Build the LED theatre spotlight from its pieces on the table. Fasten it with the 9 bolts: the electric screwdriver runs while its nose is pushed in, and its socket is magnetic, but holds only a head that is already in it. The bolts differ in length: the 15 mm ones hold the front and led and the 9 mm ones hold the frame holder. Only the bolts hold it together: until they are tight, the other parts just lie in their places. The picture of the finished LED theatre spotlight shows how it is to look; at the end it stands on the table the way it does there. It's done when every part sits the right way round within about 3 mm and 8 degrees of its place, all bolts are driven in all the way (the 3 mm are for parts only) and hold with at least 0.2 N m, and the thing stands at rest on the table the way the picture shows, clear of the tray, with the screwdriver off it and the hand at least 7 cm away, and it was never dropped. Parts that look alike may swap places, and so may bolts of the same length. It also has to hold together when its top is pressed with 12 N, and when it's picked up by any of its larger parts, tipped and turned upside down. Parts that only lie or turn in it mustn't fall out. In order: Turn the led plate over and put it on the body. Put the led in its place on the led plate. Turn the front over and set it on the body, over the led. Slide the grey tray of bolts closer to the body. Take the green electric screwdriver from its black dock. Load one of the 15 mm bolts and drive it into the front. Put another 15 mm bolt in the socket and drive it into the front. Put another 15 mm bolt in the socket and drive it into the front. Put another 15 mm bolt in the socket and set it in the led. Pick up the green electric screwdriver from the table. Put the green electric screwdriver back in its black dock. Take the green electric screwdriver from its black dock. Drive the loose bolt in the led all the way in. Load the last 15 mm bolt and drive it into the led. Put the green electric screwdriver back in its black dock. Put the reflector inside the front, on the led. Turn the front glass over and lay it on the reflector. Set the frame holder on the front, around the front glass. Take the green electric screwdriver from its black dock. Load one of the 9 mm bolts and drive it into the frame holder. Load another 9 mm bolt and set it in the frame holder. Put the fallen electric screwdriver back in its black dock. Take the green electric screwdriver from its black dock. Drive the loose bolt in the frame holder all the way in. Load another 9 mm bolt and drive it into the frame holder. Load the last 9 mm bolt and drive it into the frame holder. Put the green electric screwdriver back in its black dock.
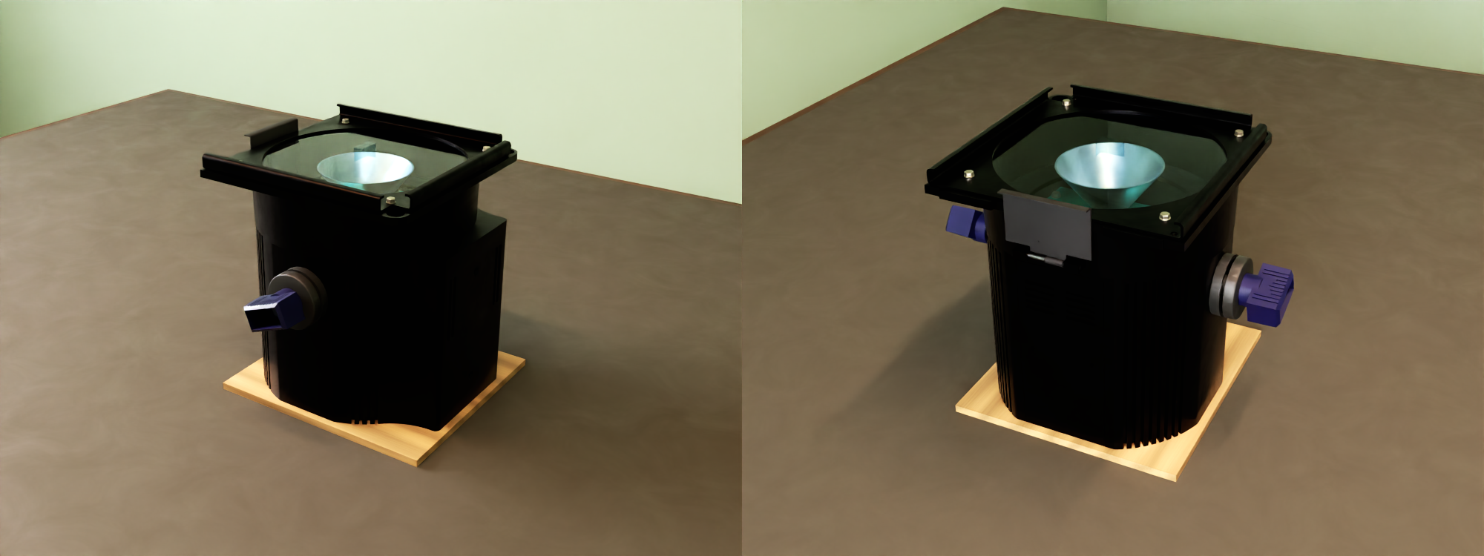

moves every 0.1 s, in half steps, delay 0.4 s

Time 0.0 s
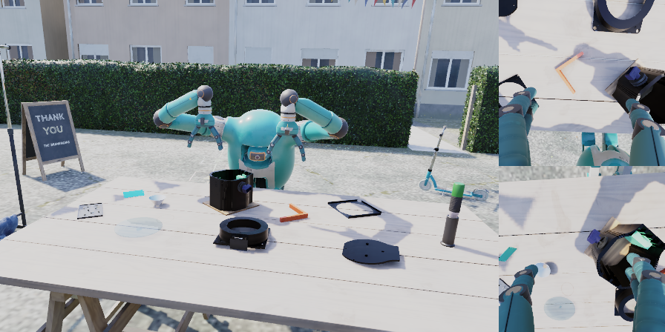C515 R450579642500600500599500483126t500425646i512574647m488574647e394555678 L539579601500600500401500517126t500575645i512426647m488426647e598554634

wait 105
R500502500 L500502500
Re498494503
R500502500 L500502500
Re496484509 Le505488503
R500506500e495482511 L500508500e505488503
Re495474514 Le507478507
Re495476514 Le506476509
Re497474515 L500502500e505474511
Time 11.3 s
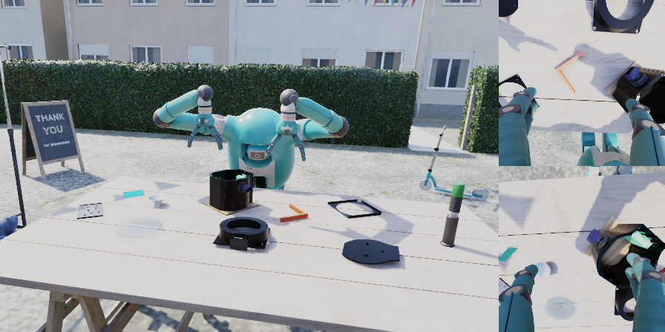C515 R450579642500600499599500483126t500425646i512574647m488574647e394554678 L539579601499600500401500517126t500575645i512426647m488426647e598552634

R500502500e497468518 Le505470513
Re499470519 Le504470515
Re501468520 Le500468517
Re502466521 Le499468519
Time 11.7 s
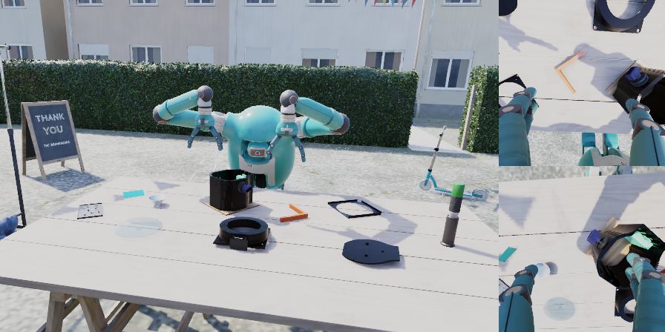C515 R450580642500600500599500483126t500425646i512574647m488574647e393549681 L539580601500600500401500517126t500575645i512426647m488426647e599548635

Re505466521 Le497468522
Re508470520 Le494470523
Re510472521 Le491472523
R500500500e511474520 L500502500e490474522
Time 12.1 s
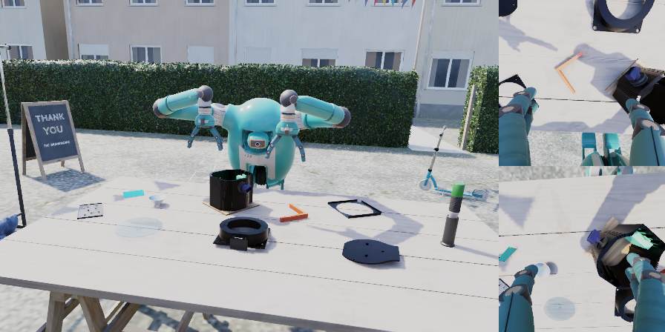C515 R450580642500600500599500483126t500425646i512574647m488574647e393542685 L539580601500600500401500517126t500575645i512426647m488426647e600541638

Re510476517 L500500500e491478520
R500500500e509482516 Le490482518
R500496500 L500496500
Re506488509 Le495490511
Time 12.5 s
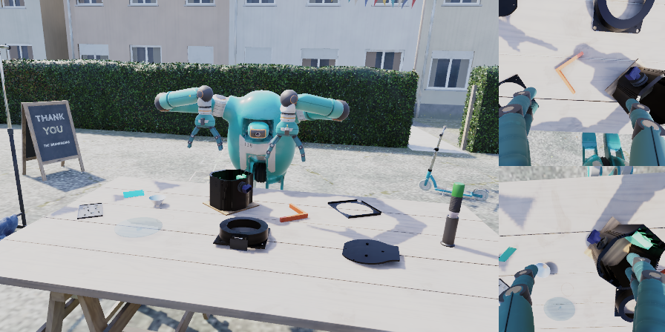C515 R450580642500600500599500483126t500425646i512574647m488574647e394535689 L539580601500600500401500517126t500575645i512426647m488426647e599534643

hold
hold
hold
hold
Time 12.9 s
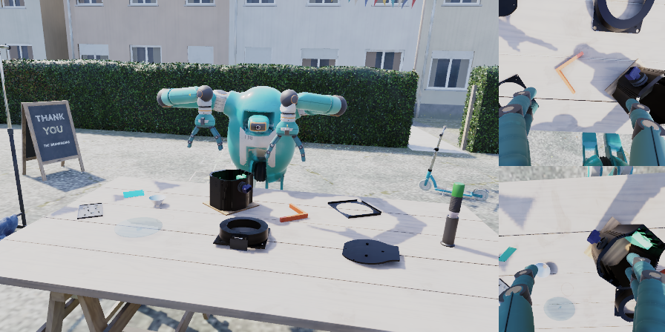C515 R450579642500600500599500483126t500425646i512574647m488574647e396531692 L539579601500600500401500517126t500575645i512426647m488426647e597530647

hold
hold
hold
hold
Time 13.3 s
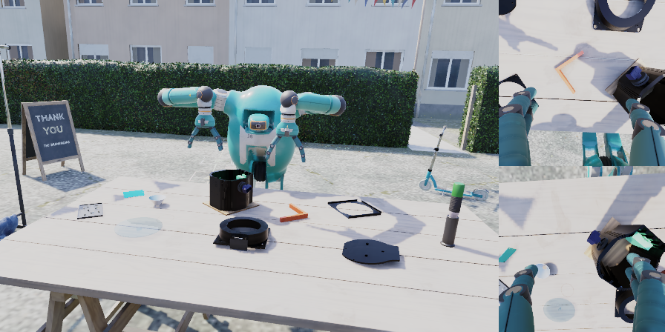C515 R450580642500600501599500483126t500425646i512574647m488574647e397530693 L539580601500600501401500517126t500575645i512426647m488426647e597530648

hold
hold
hold
hold
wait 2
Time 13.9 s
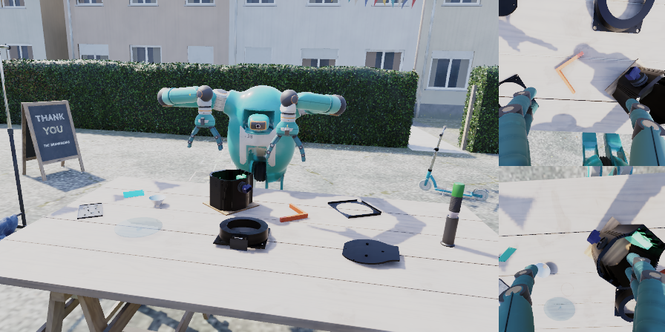C515 R450579642500600500599500483126t500425646i512574647m488574647e397530693 L539580601500600500401500517126t500575645i512426647m488426647e597530648

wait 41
Rt500501500i500499500m500499500
R490502500499502502500t500505500i500495500m500495500 L511498505500490500500
R474506502498506503500 L525494513500476500500
R449514503498512506500t500504500i500496500m500496500 L550490523500454500500
R423522505498518510500t500504500i500496500m500496500 L573486531500430500500
R409526508496522512500i500496500m500496500 L587484536500416500500
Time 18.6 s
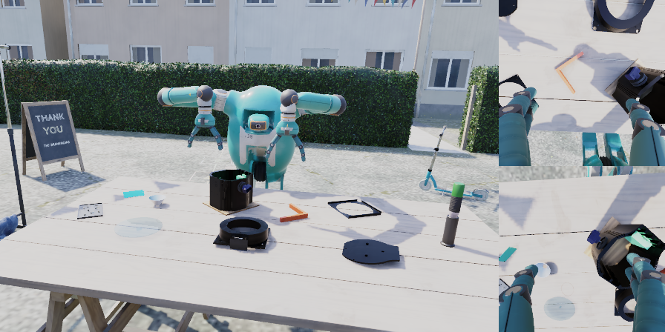C515 R450579642500600500599500483126t500426646i512573647m488573647e397530693 L539579601500600500401500516126t500575645i512426647m488426647e597530648

R405526507495524511500t500503500i500496500m500496500 L591484541500412500500
R402526505495524511500t500503500i500496500m500496500 L593484541500410500500
R400526504494524513500i500496500m500496500 L595484539503410500500
R401524502492524511500t500503500i500496500m500496500 L596484540503410500500
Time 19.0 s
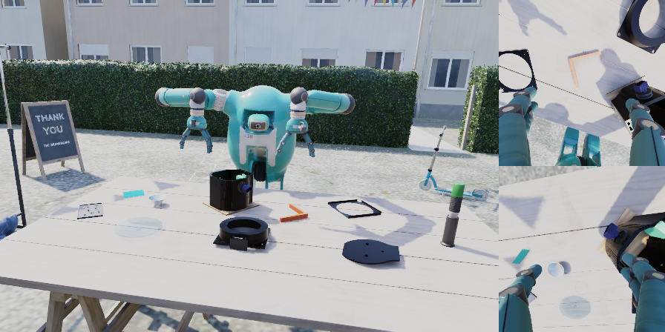C515 R437583643494600498596506473117t500432646i512566647m488566647e392530698 L551577607500600500403499475126t500575645i512426647m488426647e608528652

R401522502492524511500t500503499i500496499m500496499 L595484542500410500500
R400524504492522511500t500503500i500496500m500496500e484492537 L592484542500410500500
R401528506492522511500t500503500i500496500m500496500 L591482541502412501500
R403528506491522513500t500503500i500495500m500495500 L574486534503430500500
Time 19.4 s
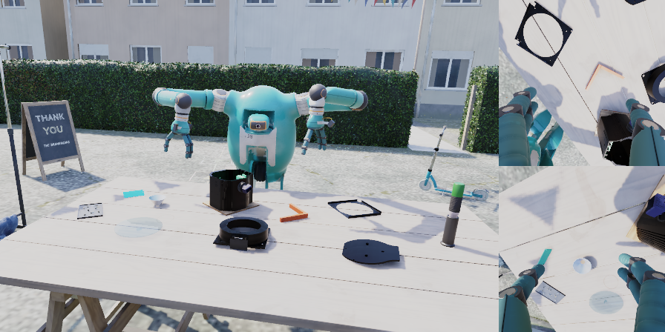C515 R415589644485599496589512455108t500436646i512561647m488561647e386531709 L572573615500600500440499420126t500575645i512426647m488426647e626525663

R404528504489524512500t500504500 L549490524501452498500
R403530503490522510500t500504500i500496500m500496500 L522496513501476498500
R398530502490522510500t500504500i500495500m500495500 L508498503500492500500
R400528504488522511500t500504500i500495500m500495500
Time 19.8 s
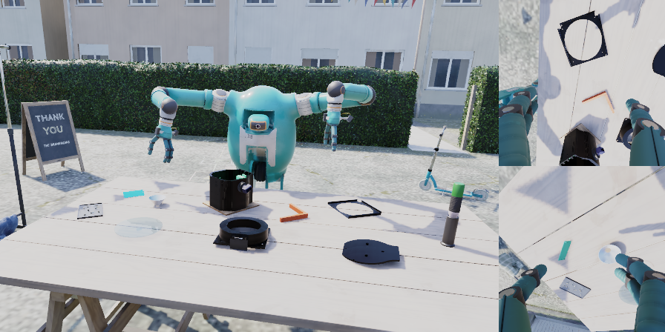C515 R394594644476597494579515440100t500439646i512556647m488556647e382530717 L592570624500600499502499400126t500575645i512426647m488426647e640520679

R402528505488522511500t500504500i500495500m500495500
R402528505488522511500t500504500i500495500m500495500 L500500500
R402528505488522511500t500504500i500495500m500495500
R402528505485520511500t500504500i500495500m500495500
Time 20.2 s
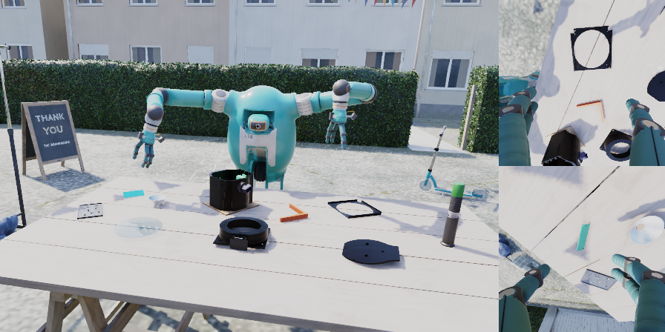C515 R372601645467594491566516426090t500444646i512551647m488551647e380532722 L597569627500600499518499402126t500575645i512426647m488426647e643518685

R404528504485520511500t500504500i500495500m500495500e501514498
R404530504486520510500t500504500i500495500m500495500
R404528504486520510500t500504500i500495500m500495500
R406530505486520510500t500504500i500495500m500495500
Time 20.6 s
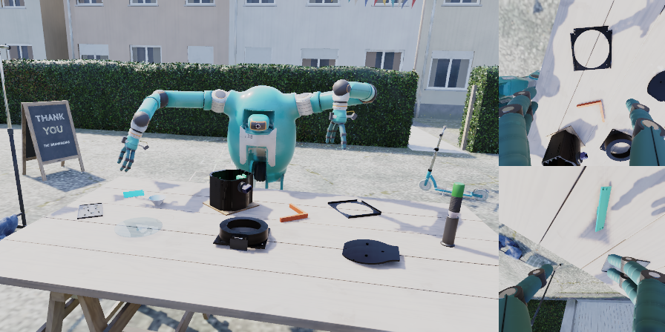C515 R350607646458590489551513415079t500449646i512545647m488545647e380535724 L597569627500600499518499402126t500575645i512426647m488426647e643518685

R409524505483520510500t500504500i500495500m500495500
R426520505487516508500t500504500i500495500m500495500
R452512503491510506500t500505500i500495500m500495500
R477506498495504504500t500505500i500495500m500495500
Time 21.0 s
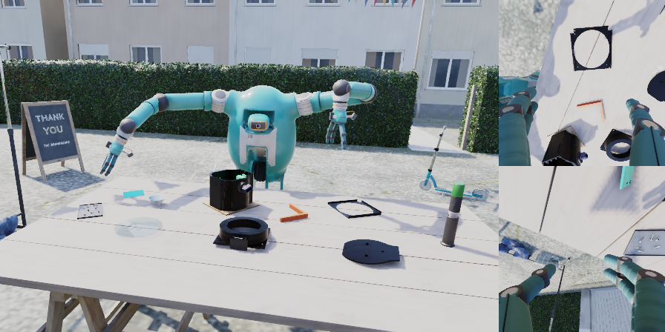C515 R328613647450586487537507407069t500453646i512540647m488540647e380539723 L597569627500600500518500402126t500575645i512426647m488426647e643518685

Rt500505500i500495500m500495500
Rt500505500i500495500m500495500
Rt500505500i500495500m500495500
Rt500505500i500495500m500495500
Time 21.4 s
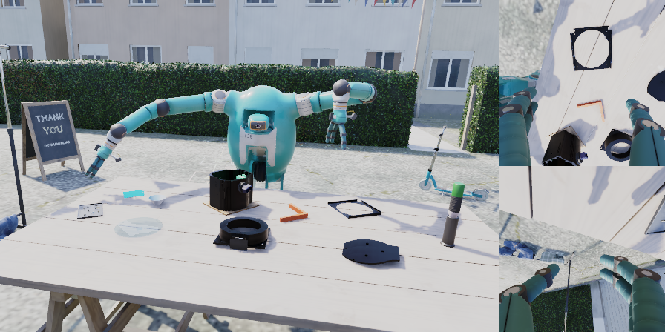C515 R314616648445582485527501404058t500459646i512534647m488534647e382546718 L596569627500600499518499402126t500575645i512426647m488426647e643518685

Rt500505500i500495500m500495500
Rt500505500i500495500m500495500
Rt500505500i500495500m500495500
Rt500505500i500495500m500495500
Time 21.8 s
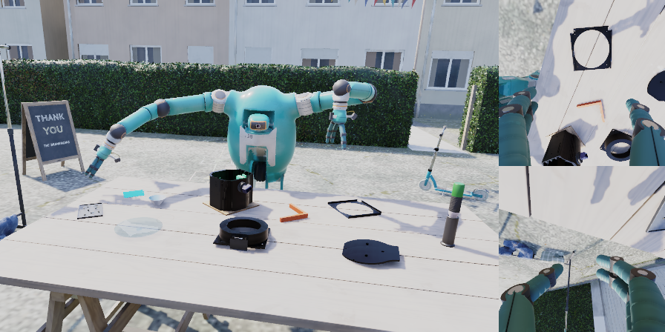C515 R314617648444582485527500404047t500464646i512528647m488528647e383546718 L597569627500600499518499402126t500575645i512426647m488426647e643518685

Rt500506500i500495500m500495500 B500500504
Rt500506500i500495500m500495500 B499500514
R500500500t500506500i500495500m500495500 B498501527
Rt500506500i500495500m500495500 B496501540
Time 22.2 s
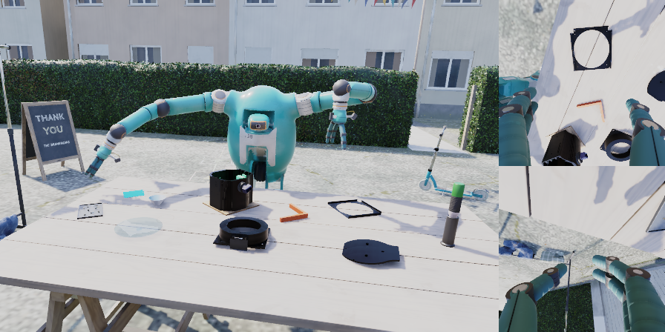C515 R314617648444582485527500404035t500470646i512523647m488523647e382546718 L597569627500600499518500402126t500575645i512426647m488426647e643518685

Rt500506500i500495500m500495500 B495501551
Rt500506500i500495500m500495500 B495502559
Rt500506500i500495500m500495500 B495502567
Rt500506500i500495500m500495500 B494502572
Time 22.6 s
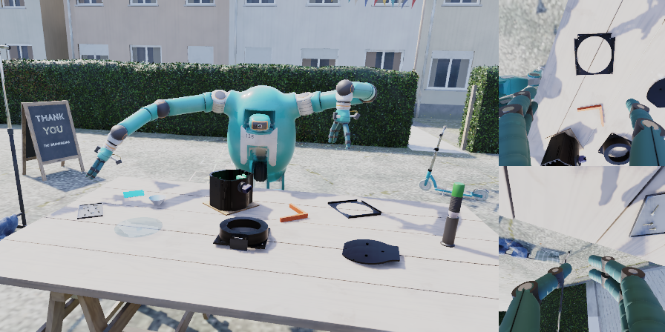C515 R320617637445582482532500405022t500477646i512517647m488517647e384546713 L603569632500600500523500403126t500575645i512426647m488426647e645518691

Rt500506500i500494500m500494500 B493502575
Rt500506500i500494500m500494500 B493502576
Rt500506500 B494501574
Rt500506500 B494501570
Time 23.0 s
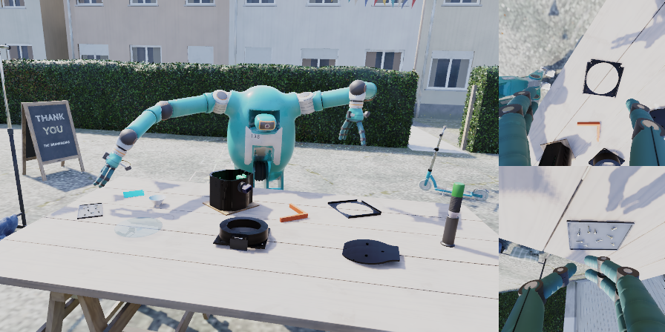C515 R344617604450582472549501413009t500485646i512511647m488511647e392546692 L623569652500600499541499409126t500575645i512426647m488426647e653518716

Rt500505498i500496498m500496498 B494501564
Rt500511495i500491496m500491496 B495501556
Rt500514492i500488494m500488494 B496501546
Rt500521487i500483491m500483491 B497501535
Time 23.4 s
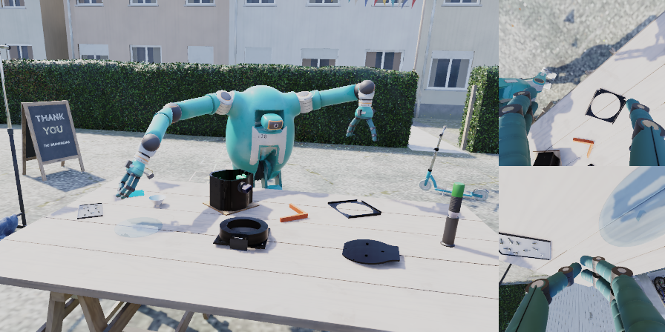C515 R381616571457582461568501426000t500492646i512505647m488505647e408546667 L642569681500600499561499420126t500575645i512426647m488426647e657518750

Rt500518489i500485492m500485492 B498501522
Rt500518489i500485492m500485492 B500501510
B504501507
B512503516
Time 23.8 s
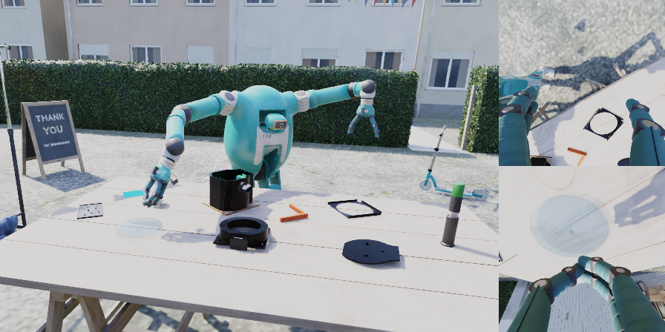C515 R410616553464582455578501438000t500496644i512502645m488502645e423546651 L650569704500600499572499431126t500575645i512426647m488426647e654518776

B522505530
R505502496500500500500 B531508542
B538511553
R504500498 B544513561
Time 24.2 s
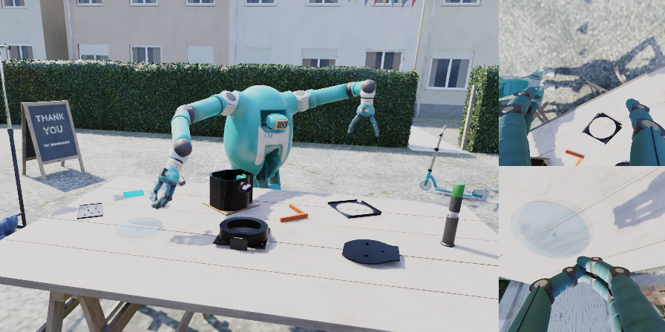C515 R418616549466582453581500441000t500497643i512501645m488501645e428546647 L653569709500600499575499434126t500575645i512426647m488426647e653518783

B548514568
B551515573
B553517576
B554517576
